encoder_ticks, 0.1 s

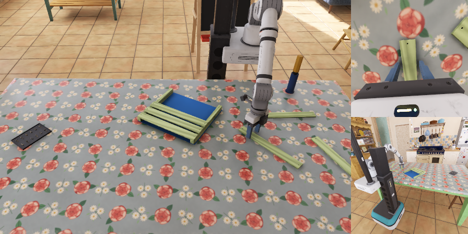R joints 95 62 74 0 44 -51, -5 -653 782, 0 -1 -100, 69 72 -1, 52. Torso joints 518. Base. Camera -273 -1639 1672, -7 77 -64, 100 9 0
3134,2749,2892,2051,2549,1464,52,518,0,0,2048

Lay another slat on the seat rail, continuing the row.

3135,2749,2896,2050,2544,1464,52,518,0,0,2048
